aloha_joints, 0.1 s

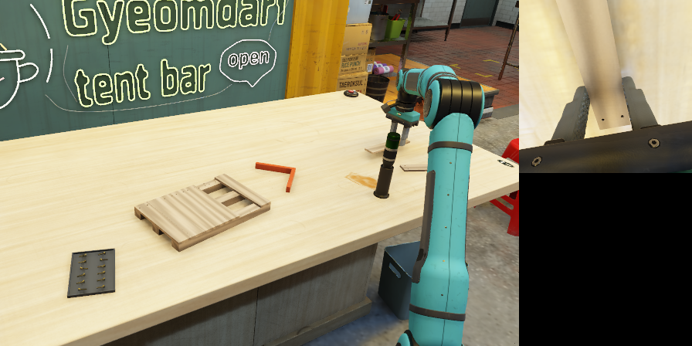R joints 45 30 75 0 74 46, 688 -622 40, 0 -1 -100, 100 -1 0, 37. Base. Camera -257 784 725, 68 -56 -47, -60 -80 7
[0.780, 0.527, 1.312, -0.005, 1.297, 0.805, 0.34, 0.000, 0.000, 0.000]

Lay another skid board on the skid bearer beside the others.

[0.777, 0.525, 1.313, -0.004, 1.298, 0.807, 0.20, 0.000, 0.000, 0.000]
